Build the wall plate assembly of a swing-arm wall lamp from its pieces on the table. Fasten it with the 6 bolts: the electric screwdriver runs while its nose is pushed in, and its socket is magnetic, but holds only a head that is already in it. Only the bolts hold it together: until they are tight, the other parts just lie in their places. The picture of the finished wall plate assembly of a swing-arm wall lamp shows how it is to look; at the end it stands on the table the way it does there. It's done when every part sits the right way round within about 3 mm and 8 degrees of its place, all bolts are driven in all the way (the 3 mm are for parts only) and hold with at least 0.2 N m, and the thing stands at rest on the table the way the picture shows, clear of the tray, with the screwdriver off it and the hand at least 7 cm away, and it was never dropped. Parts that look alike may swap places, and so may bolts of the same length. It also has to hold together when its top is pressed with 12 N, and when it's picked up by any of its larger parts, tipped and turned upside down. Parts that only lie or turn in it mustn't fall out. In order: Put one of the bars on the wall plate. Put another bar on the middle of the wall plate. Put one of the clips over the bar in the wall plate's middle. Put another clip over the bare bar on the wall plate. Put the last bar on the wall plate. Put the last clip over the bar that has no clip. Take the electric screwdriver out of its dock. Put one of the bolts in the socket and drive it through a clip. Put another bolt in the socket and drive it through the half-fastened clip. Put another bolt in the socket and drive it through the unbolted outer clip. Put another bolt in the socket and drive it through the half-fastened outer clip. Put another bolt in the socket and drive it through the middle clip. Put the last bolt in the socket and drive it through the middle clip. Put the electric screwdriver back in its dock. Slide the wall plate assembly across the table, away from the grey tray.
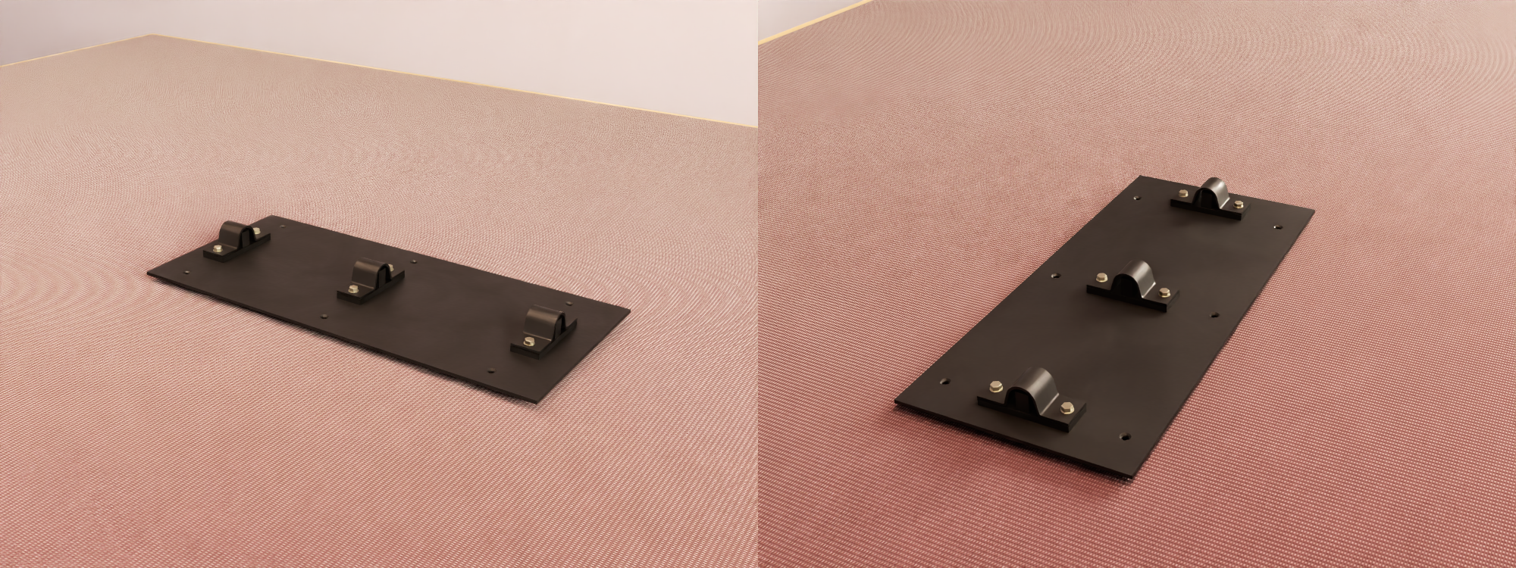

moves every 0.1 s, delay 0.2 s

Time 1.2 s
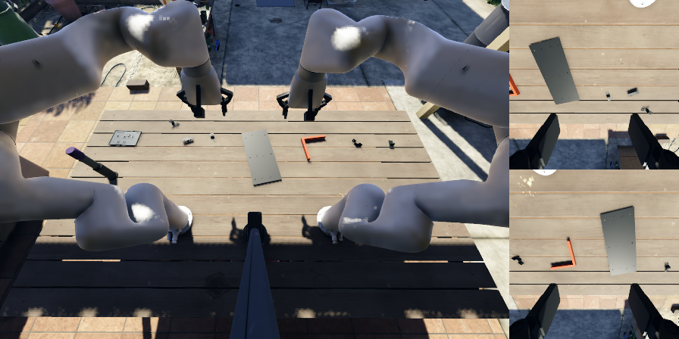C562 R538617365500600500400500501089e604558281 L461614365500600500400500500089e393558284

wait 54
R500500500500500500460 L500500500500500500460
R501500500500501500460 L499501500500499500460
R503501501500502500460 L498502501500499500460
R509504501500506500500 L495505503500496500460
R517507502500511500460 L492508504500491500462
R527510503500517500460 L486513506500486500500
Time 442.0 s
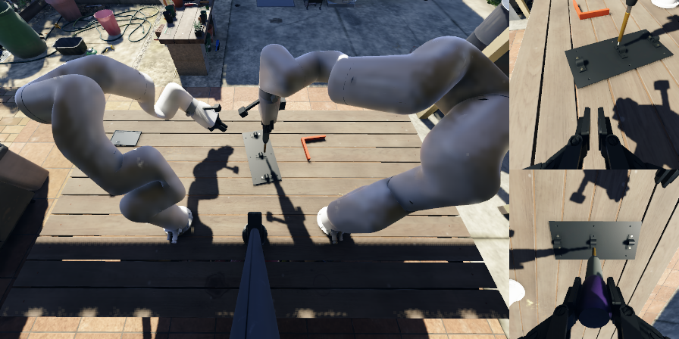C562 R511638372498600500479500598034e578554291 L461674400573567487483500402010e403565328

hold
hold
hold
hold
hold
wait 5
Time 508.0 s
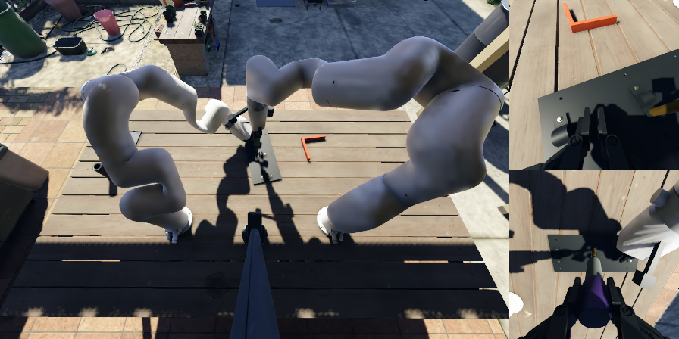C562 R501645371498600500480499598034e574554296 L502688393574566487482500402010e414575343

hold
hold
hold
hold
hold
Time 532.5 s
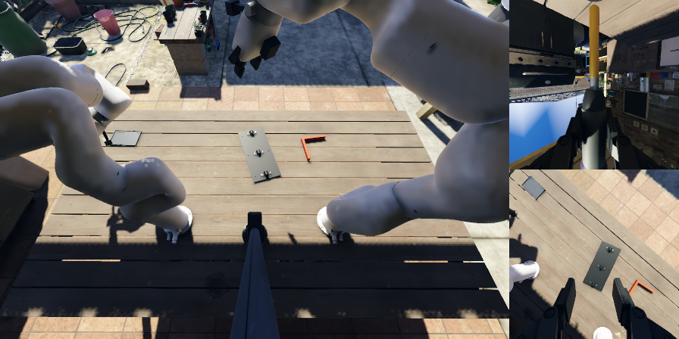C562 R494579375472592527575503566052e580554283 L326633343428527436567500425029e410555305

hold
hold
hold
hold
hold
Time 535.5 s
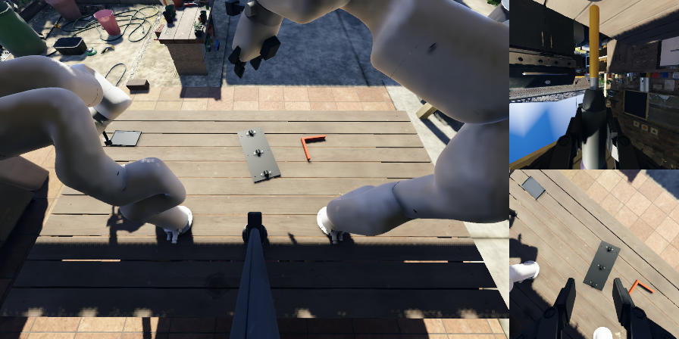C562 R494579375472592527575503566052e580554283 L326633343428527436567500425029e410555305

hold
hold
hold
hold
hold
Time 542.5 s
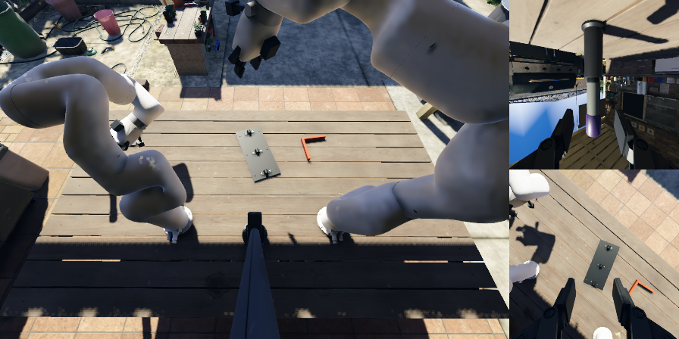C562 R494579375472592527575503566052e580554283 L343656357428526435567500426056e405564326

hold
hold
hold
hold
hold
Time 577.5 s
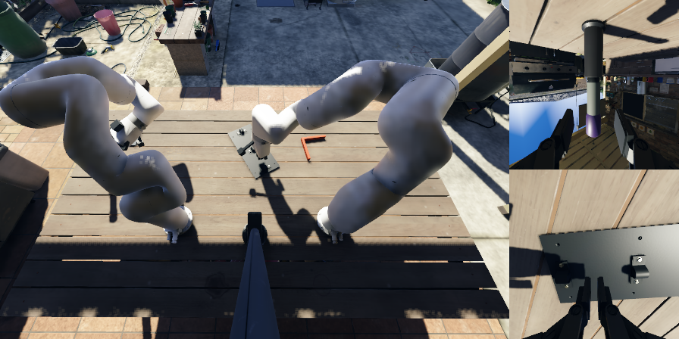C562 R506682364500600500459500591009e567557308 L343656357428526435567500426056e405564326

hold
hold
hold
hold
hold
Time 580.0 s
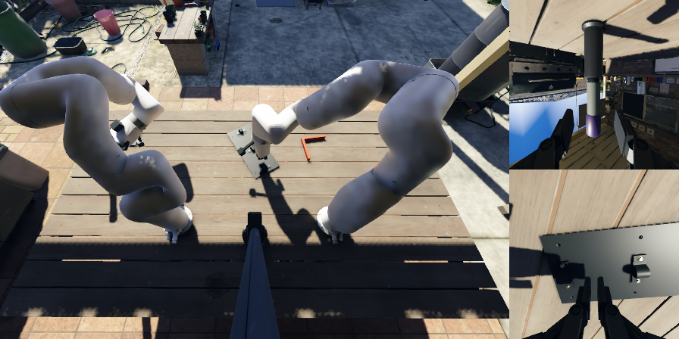C562 R506682364500600500459500591009e567557308 L343656357428526435567500426056e405564326

hold
hold
hold
hold
hold
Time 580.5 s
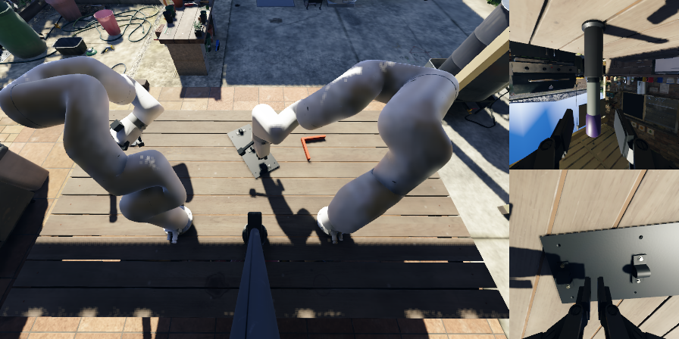C562 R506682364500600500459500591009e567557308 L343656357428526435567500426056e405564326

hold
hold
hold
hold
hold
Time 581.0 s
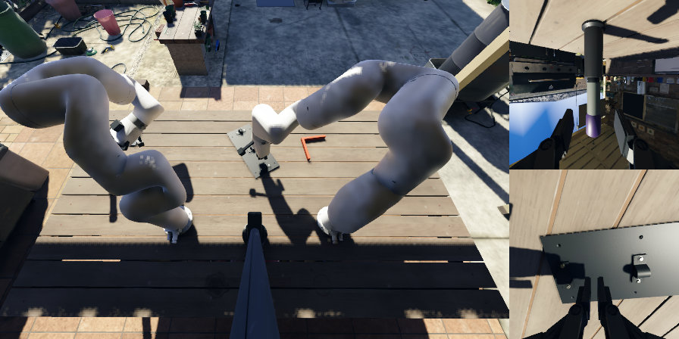C562 R506682364500600500459500591009e567557308 L343656357428526435567500426056e405564326

hold
hold
hold
hold
hold
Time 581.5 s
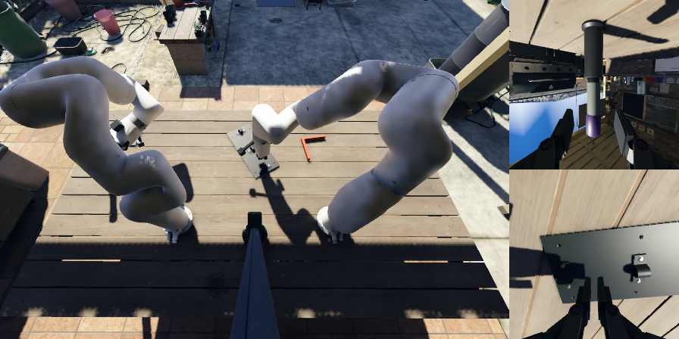C562 R506682364500600500459500591009e567557308 L343656357428526435567500426056e405564326

hold
hold
hold
hold
hold
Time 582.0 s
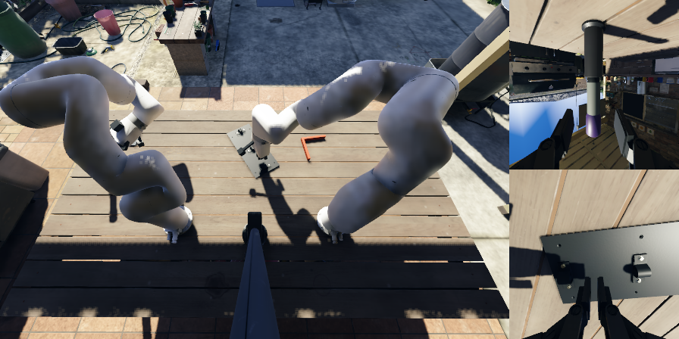C562 R506682364500600500459500591009e567557308 L343656357428526435567500426056e405564326

hold
hold
hold
hold
hold
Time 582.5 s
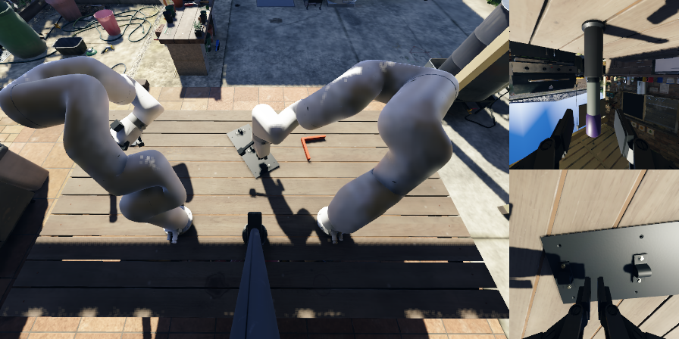C562 R506682364500600500459500591009e567557308 L343656357428526435567500426056e405564326

hold
hold
hold
hold
hold
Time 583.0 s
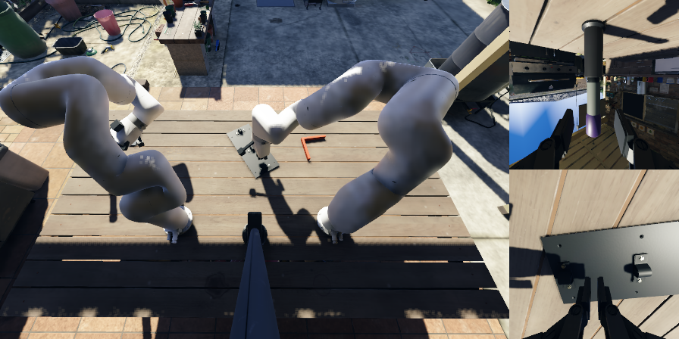C562 R506682364500600500459500591009e567557308 L343656357428526435567500426056e405564326

R499500500500500500540
R498500499500500500540
R496501497500499500540
R489501493500498500540
R482501490500497500540
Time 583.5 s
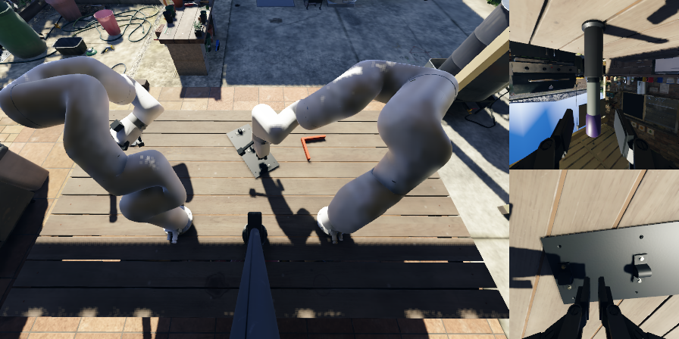C562 R505682364500600500459500591025e567557308 L343656357428526435567500426056e405564326

R478502487500496500540
R478504486500496500540
R475503485500495500537
R476503486500495500500
R479505486500496500500e488504502
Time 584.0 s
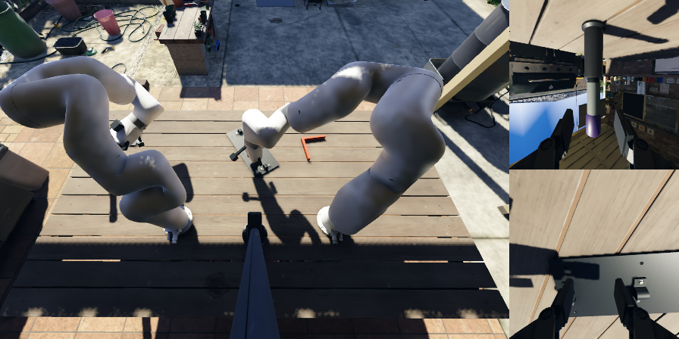C562 R495683358500600500453500588065e563559311 L343656357428526435567500426056e405564326

R482506488500496500500
R489509494
R497513499
R500514500
R500512501
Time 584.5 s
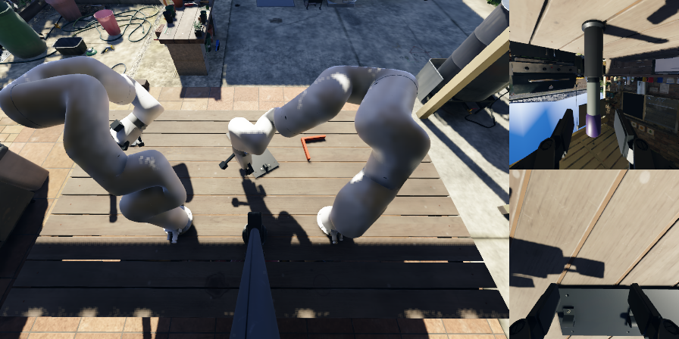C562 R486688352501600500447501585089e557562313 L343656357428526435567500426056e405564326

R501511500
R501509500
R500505500
R500503500
R500502499
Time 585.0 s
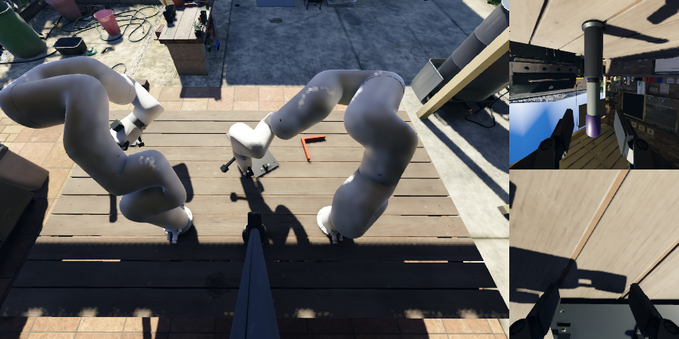C562 R486693352500600500447500585089e555564316 L343656357428526435567500426056e405564326

R500502500
hold
R500501500
hold
hold
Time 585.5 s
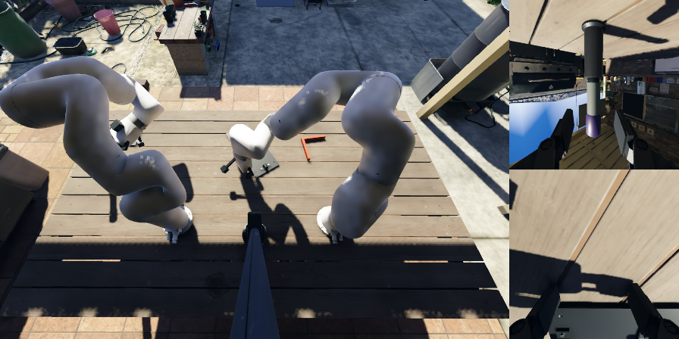C562 R486694352500600500447500585089e555564316 L343656357428526435567500426056e405564326

hold
hold
hold
hold
hold
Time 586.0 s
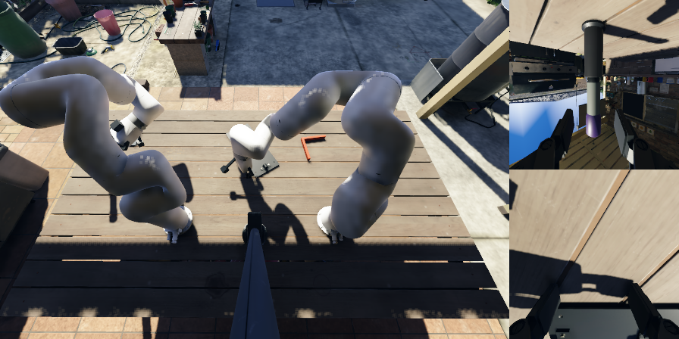C562 R486694352500600500447500585089e555564316 L343656357428526435567500426056e405564326

hold
hold
hold
hold
hold
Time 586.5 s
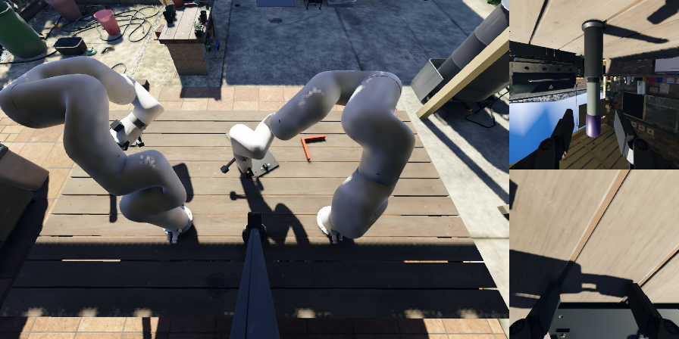C562 R486694352500600500447500585089e555564316 L343656357428526435567500426056e405564326

hold
hold
hold
hold
hold
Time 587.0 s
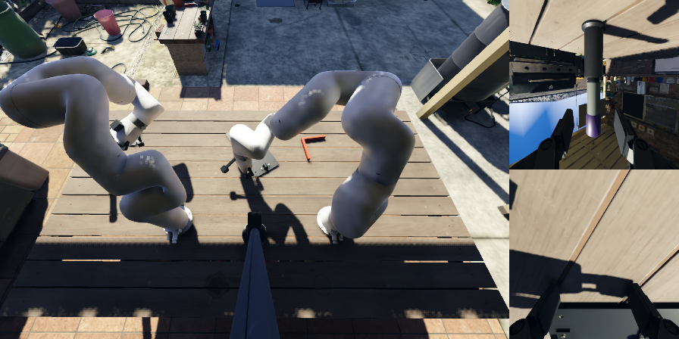C562 R486694352500600500447500585089e555564316 L343656357428526435567500426056e405564326

hold
hold
hold
hold
hold
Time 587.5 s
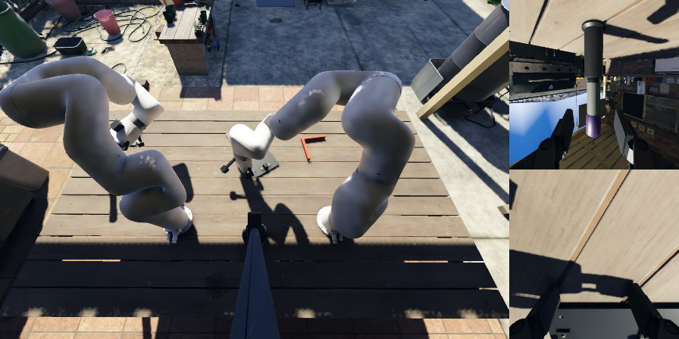C562 R486694352500600500447500585089e555564316 L343656357428526435567500426056e405564326

hold
hold
hold
hold
hold
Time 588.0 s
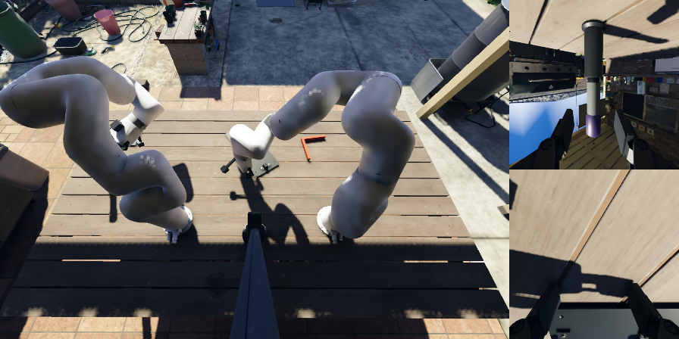C562 R486694352500600500447500585089e555564316 L343656357428526435567500426056e405564326

hold
hold
hold
hold
hold
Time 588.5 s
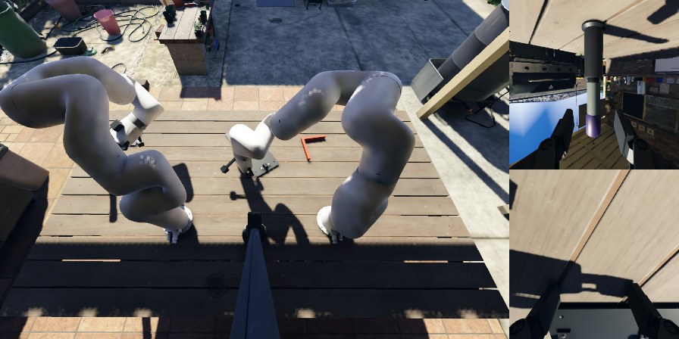C562 R486694352500600500447500585089e555564316 L343656357428526435567500426056e405564326

hold
hold
hold
hold
hold
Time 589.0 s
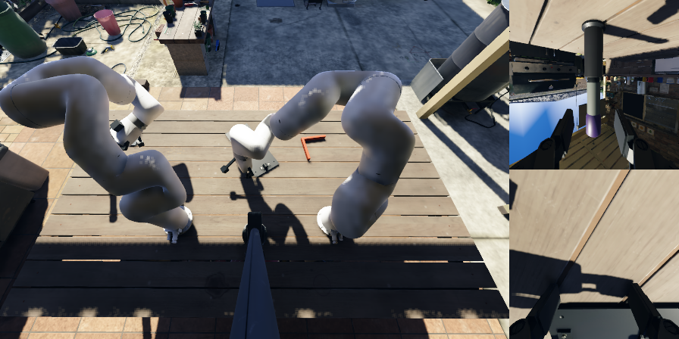C562 R486694352500600500447500585089e555564316 L343656357428526435567500426056e405564326

hold
hold
hold
hold
hold
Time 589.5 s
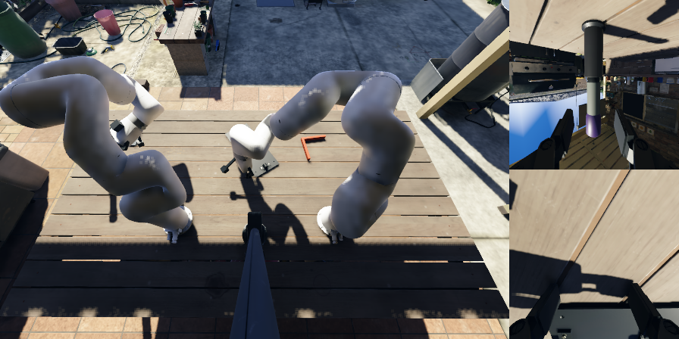C562 R486694352500600500447500585089e555564316 L343656357428526435567500426056e405564326

hold
hold
hold
hold
hold
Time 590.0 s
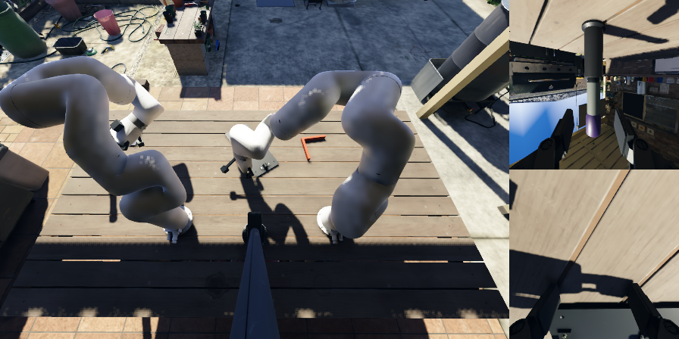C562 R486694352500600500447500585089e555564316 L343656357428526435567500426056e405564326

hold
hold
hold
R501499501500499500500
R502499501
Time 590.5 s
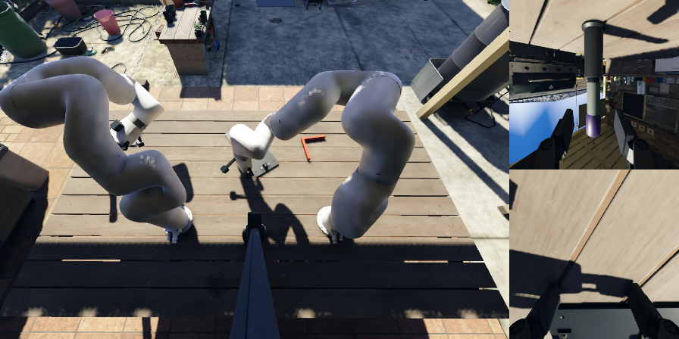C562 R486694352500600500447500585089e555564316 L343656357428526435567500426056e405564326

R503500501
R503501501500499500500
R504501502
R505500502500498500500
R507500502500496500500
